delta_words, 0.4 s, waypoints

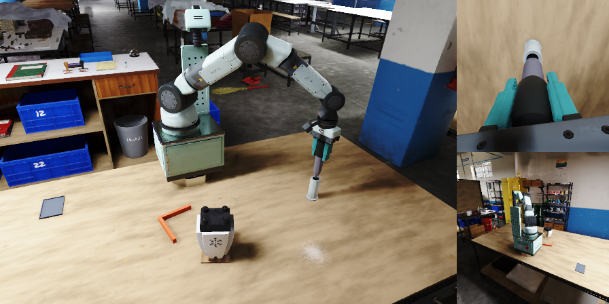R 353 591 971, 0 100 0, -61 0 79, 37. Camera 797, 1 52 86, 100 -1 0

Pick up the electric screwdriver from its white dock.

R up 60 tipaway 0 close 37
